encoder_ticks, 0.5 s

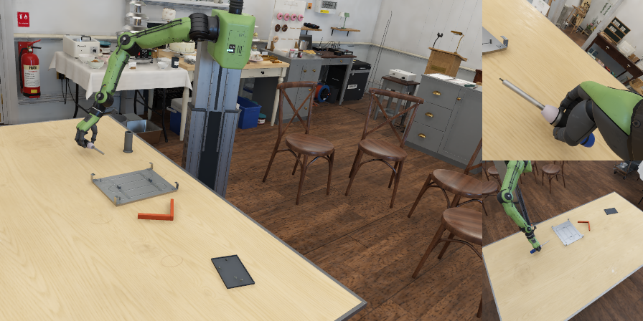R joints -53 59 69 -12 108, 107 -641 819, -5 5 -100, 53 -84 -7, 26, tips 16 29 123, 23 69 125, 6 70 125, -10 43 56. Torso joints 850. Base. Camera 2055 -624 1657, -85 33 -40, 29 94 15
1442,2721,2835,1910,3273,26,16,29,123,23,69,125,6,70,125,-10,43,56,850,0,0,2048

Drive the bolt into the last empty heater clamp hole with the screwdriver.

1383,2806,2881,1935,3221,11,18,52,115,22,57,122,5,57,120,-10,43,56,850,0,0,2048
